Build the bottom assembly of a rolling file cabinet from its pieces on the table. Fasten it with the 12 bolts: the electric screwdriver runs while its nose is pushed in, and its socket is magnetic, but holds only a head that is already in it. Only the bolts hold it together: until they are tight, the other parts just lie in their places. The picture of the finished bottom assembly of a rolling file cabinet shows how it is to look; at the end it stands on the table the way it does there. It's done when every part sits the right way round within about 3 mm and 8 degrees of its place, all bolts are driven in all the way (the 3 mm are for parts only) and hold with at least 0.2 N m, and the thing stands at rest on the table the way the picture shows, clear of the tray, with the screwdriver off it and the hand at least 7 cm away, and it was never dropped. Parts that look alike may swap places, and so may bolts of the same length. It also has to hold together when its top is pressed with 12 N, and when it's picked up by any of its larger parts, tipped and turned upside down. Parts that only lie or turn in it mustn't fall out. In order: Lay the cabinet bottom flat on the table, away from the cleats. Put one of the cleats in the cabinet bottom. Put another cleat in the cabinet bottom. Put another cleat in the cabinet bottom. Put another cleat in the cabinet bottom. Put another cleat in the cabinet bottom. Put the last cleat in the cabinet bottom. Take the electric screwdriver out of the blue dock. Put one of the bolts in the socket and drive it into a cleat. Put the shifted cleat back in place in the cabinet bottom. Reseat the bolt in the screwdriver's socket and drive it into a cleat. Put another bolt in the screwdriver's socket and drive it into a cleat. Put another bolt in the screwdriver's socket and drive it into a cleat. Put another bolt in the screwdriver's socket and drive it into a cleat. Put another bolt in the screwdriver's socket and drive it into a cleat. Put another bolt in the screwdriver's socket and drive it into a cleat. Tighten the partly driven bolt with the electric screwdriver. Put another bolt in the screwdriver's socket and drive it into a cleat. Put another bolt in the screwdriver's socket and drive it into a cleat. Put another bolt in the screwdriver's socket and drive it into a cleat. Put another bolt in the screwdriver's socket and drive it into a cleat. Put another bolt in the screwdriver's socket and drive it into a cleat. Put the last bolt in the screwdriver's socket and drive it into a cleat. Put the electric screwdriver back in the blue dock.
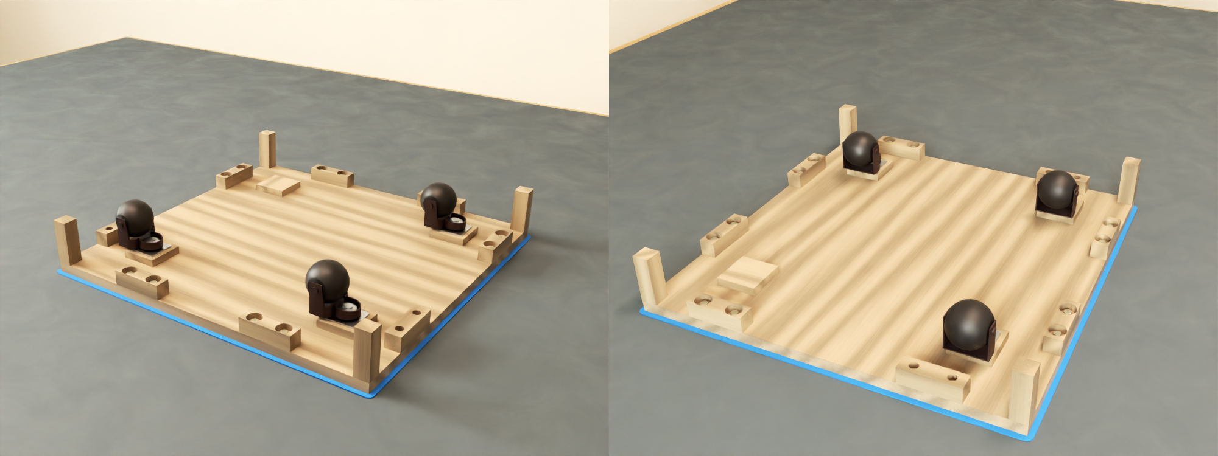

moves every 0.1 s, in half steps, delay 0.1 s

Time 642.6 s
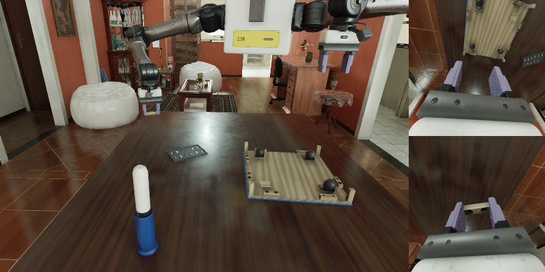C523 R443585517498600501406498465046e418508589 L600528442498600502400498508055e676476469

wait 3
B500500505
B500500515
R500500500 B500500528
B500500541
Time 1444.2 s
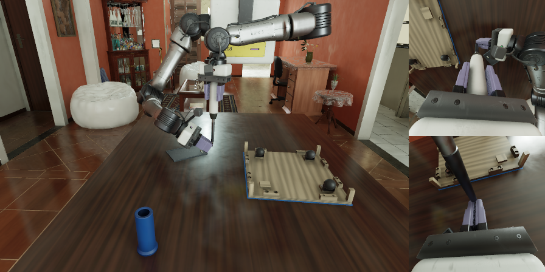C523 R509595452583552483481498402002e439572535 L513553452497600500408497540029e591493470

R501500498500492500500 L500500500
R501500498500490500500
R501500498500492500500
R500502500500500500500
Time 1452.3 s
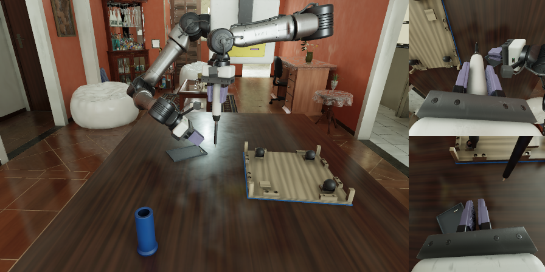C523 R500593464572569508514496401009e429563532 L516553448497600500407497536029e593493470

R491500545486444535500 L579496419500478500500
R493500540484444533500 L577498417498478499500e539500498
R494502536481444531500 L573500417498480499500
R497504533478446528500 L573500417500480500500
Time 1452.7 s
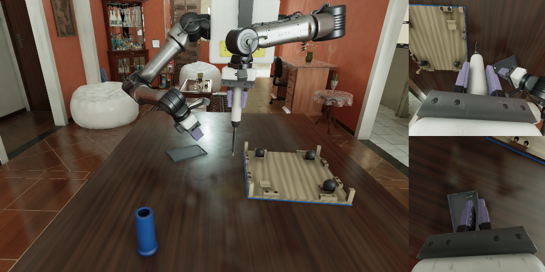C523 R499593474546586524552496415009e427558527 L531553432497600499403497522029e602493469

R498506529474446527500 L574502422500480500500
R500504523473446524500 L572506425500480500500
R502504518471446522500e504496489 L563512433498482499500e502508501
R504504512471446517500 L549522445498484499500
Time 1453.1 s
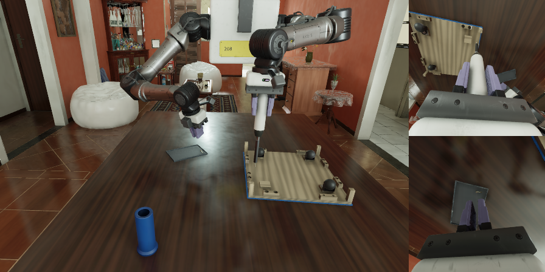C523 R498595481519596520581496442009e427555523 L546554416497600499400497508029e606496469

R506506508468446514500 L527540465
R505506504466446512500 L510554482500496500500
R508508501466446507500 L499556496
R510508495465446503500 L498544499
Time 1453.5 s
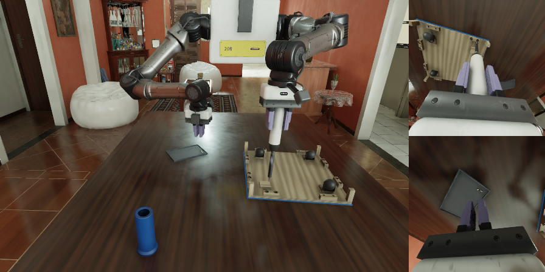C523 R499596483504600501597497478009e427554521 L553562408498600499400498500029e604501470

R510510489464446500500 L500522500
R510512489463446496500
R511516487465446492500 L498498499
R508520488465448490500
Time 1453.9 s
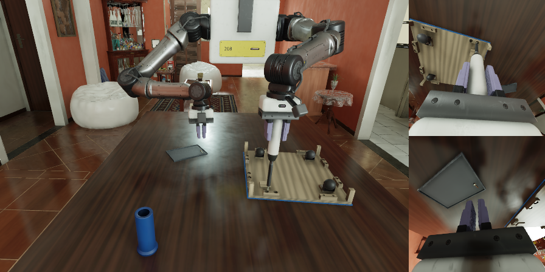C523 R501599482507597477598497517009e424552523 L553568408498600498400498500029e603504470

R508522490469454491500
R509528493477464492500
R508538496489480494500
R503538497
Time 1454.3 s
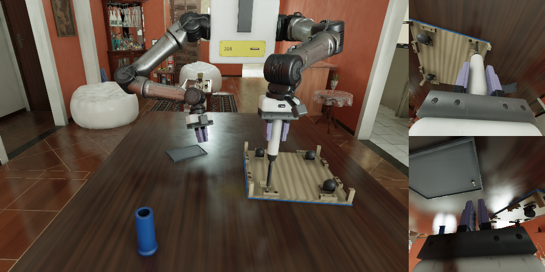C523 R502604480522590462587499549009e419550527 L553568408498600499400498500029e603504470

R501524498
hold
hold
hold
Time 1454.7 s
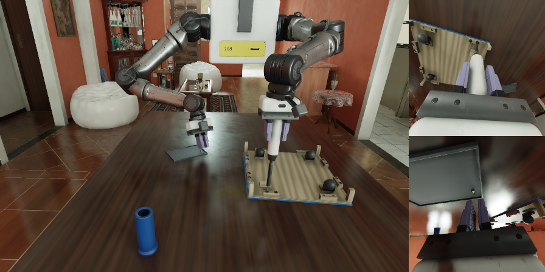C523 R502609479525589462586498551009e420551528 L553568408498600498400498500029e603504470

hold
hold
R500500500
hold
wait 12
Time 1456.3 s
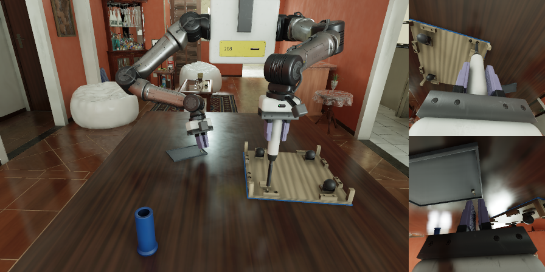C523 R502609479525589462586498551009e420551529 L553568408498600498400498500029e603504470

hold
hold
hold
hold
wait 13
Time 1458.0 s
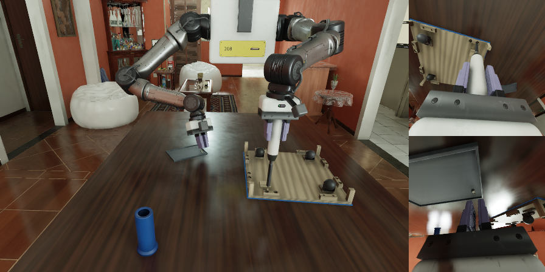C523 R502609479525589462586498551009e420551529 L553568408498600498400498500029e603504470

hold
hold
hold
hold
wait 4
